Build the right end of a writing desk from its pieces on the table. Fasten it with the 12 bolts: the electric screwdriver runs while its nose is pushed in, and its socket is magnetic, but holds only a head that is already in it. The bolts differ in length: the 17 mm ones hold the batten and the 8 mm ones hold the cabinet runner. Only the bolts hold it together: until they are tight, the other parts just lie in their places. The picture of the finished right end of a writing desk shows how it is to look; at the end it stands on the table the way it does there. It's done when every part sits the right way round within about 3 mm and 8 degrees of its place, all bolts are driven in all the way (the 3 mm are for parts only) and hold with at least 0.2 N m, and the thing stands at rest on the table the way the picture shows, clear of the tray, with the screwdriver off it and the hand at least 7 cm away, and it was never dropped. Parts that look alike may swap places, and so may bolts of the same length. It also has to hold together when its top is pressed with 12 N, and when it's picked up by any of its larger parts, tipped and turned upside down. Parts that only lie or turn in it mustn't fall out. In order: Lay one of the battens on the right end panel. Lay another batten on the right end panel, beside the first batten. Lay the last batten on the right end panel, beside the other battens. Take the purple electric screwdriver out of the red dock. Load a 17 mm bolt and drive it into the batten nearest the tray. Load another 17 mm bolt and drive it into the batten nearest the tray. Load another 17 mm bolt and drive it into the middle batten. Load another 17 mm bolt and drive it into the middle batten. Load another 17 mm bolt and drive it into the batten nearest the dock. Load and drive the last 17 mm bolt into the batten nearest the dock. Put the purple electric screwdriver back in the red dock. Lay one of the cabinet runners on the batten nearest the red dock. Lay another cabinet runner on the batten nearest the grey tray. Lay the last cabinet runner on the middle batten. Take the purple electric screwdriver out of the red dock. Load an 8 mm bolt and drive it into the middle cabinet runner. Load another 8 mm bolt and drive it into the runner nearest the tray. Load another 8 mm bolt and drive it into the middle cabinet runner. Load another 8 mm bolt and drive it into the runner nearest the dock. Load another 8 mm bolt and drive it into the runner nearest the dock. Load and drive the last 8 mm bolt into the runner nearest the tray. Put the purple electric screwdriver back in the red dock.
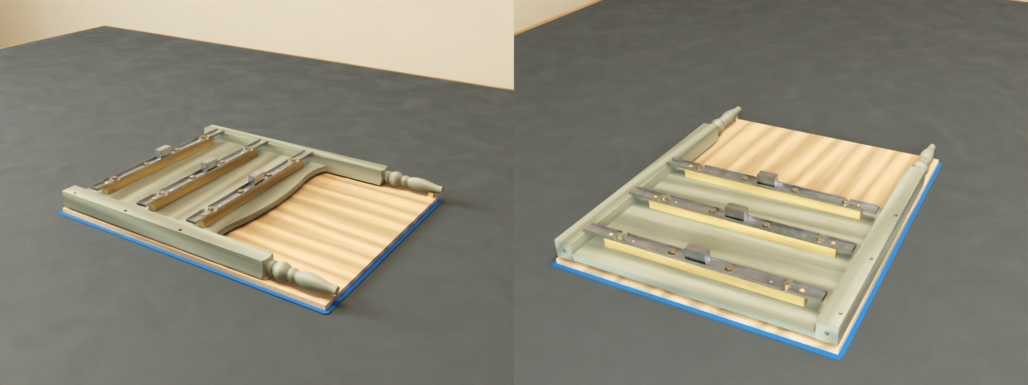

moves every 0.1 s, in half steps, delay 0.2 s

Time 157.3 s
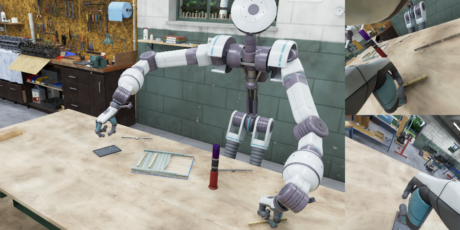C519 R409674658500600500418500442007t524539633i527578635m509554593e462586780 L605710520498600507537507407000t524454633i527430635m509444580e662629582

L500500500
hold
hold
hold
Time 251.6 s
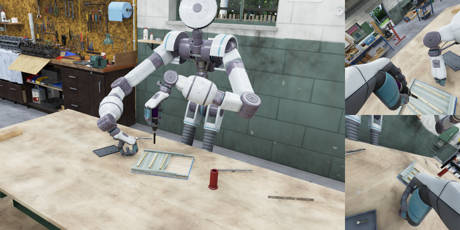C519 R439710667501600500600499498000t524550633i528566635m509554585e415632771 L478646646506600499573496569023t521470653i533427654m509426655e605621652

R500488500499502502500 L467506505505500494500
R500478500497504501500 L448508507508500493500
R501474503490508502500 L429514512511500490500
R499476506482514505500 L415518514513500486500
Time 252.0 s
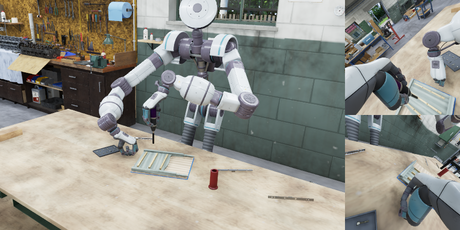C519 R439709667500600500600500497000t524550633i528566635m509554584e415631771 L475647646508600501573493569023t521470653i533427654m509426655e600622652

R499484508474520510500 L407520517514500484500e383494506
R502492510466526511500 L407520517514500484500
R504498511461530513500i500498499 L410522514514500484500
R505502509459532512500 L412526515516500485500
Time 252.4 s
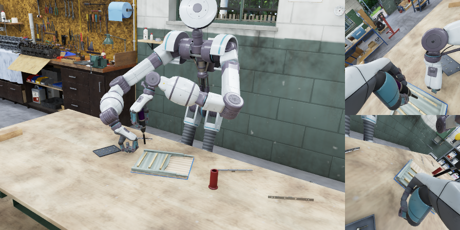C519 R439704667493599486599505485000t524550633i528566635m509554584e409632787 L456652650519597512571478567023t521470653i533427654m509426655e572622653

R505502509459532512500 L412528515515498487500
R505504509458532514500 L415532514512500488500
R504504506458532514500t500503499 L428536514509500491500e419488529
R506506507458530514500 L444538512505500494500
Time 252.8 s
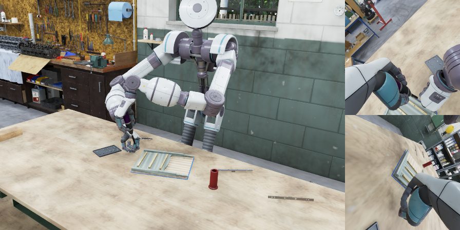C519 R439704668478590463592506461000t524550633i528566635m509554584e408637807 L437658653530592524567462564023t521470653i533427654m509426655e549620659

R508504506458530514500 L464532506503500497500
R508504506460530515500 L483524503
R508504506463528514500e596590565 L496514500
R507506503466526513500
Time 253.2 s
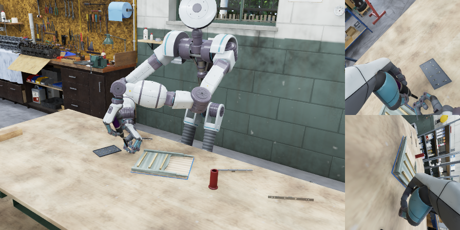C519 R439705668460574446580500440000t524551633i528566635m509554584e418649822 L426665655535589529565455561023t521470653i533427654m509426655e539619664

R504504502470522513500t501502498
R502508505480516511500
R498504504488510508500
R499504502
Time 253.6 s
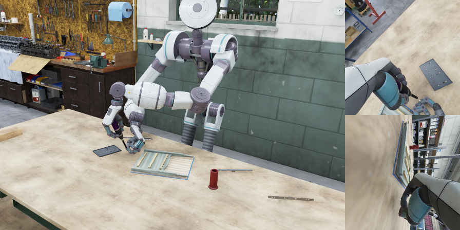C519 R440704669447560440570492429000t524551633i528566635m509554584e434662830 L426667655535590528565456561023t521470653i533427654m509426655e539619664

hold
hold
hold
hold
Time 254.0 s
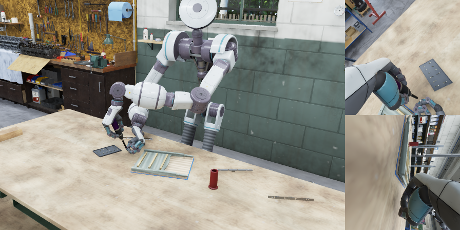C519 R440705669442555439568490427000t524551633i528566635m509554584e442667832 L426667655534590528565456561023t521470653i533427654m509426655e539620664

hold
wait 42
L504502506
Rt501503498 L506506511
L509514515
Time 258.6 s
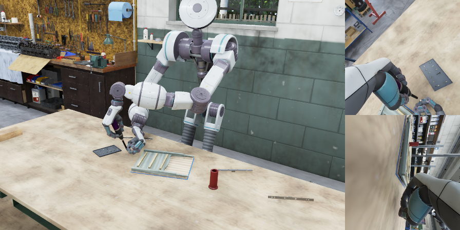C519 R440705669442555439568490427000t524551633i528566635m509554584e442667832 L426667655534590528565456561023t521470653i533427654m509426655e539620664

L510516518
L509516515
L507514510
L505510504
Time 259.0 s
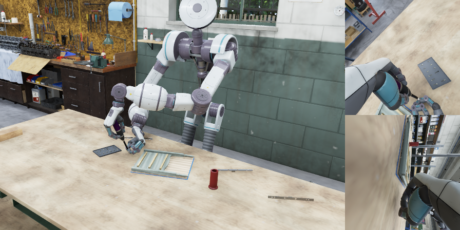C519 R440705669442555439568490427000t524551633i528566635m509554584e442667832 L428670659534590528565456561023t521470653i533427654m509426655e541623665

R500498500 L504508502
Ri500499500 L502504501
hold
hold
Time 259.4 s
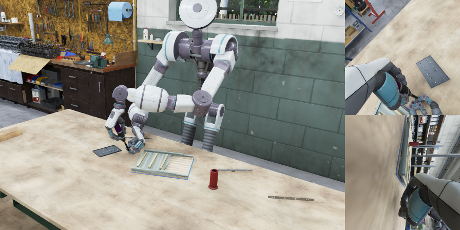C519 R440705669442555439568490427000t524551633i528566635m509554584e442667832 L429673660534590528565456561023t521470653i533427654m509426655e542624665

hold
hold
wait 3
L500500500
L500502500502502501500
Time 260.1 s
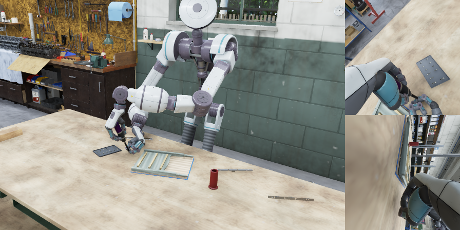C519 R440705669442555439568490427000t524551633i528566635m509554584e442667832 L429673660534590528565456561023t521470653i533427654m509426655e542624665

L500502500505516504500
L503500499509528509500
L504498502510534511500
L505496504510534511500
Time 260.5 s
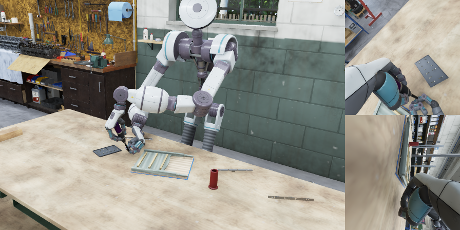C519 R440705669442555439568490427000t525551633i528566636m509554584e442667832 L429673660535590527573456552023t521470653i533427654m508426655e544625664

L504496506512534512500
L499498506512534512500
R500502500 L498500505512534512500
L497500503511534509500m499520489
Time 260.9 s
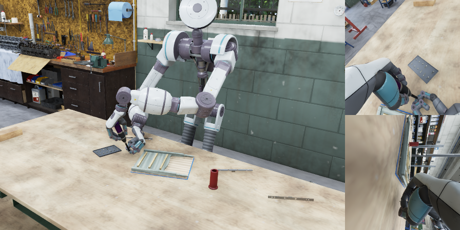C519 R440705669442555439568490427000t525551632i528566636m509554584e442667832 L430673661534591525587460528023t521470653i533427654m508426655e547626664

Ri500498499 L496500500511532509500
R500496500 L497498501512532512500
R500498500t500502499 L501500498512534512500
R500500500 L503500497513534510500
